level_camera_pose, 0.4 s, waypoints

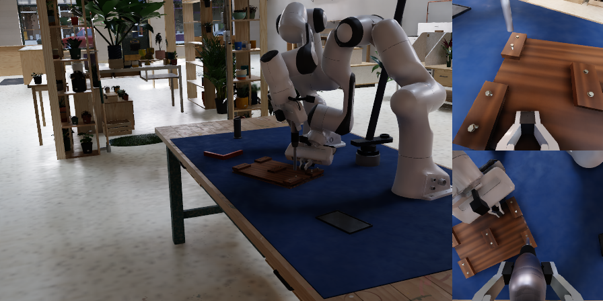R 242 379 1723, 34 93 11, 32 0 -95, 34. L 296 580 1853, -46 58 -67, -82 0 57, 0. Camera 610, -1 26 97, 100 3 0
R560595681534593511532500405034 L574645713454558433418500557000

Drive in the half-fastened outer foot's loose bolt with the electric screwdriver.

R562594682534593512532500405000 L574646713454558433418500557000
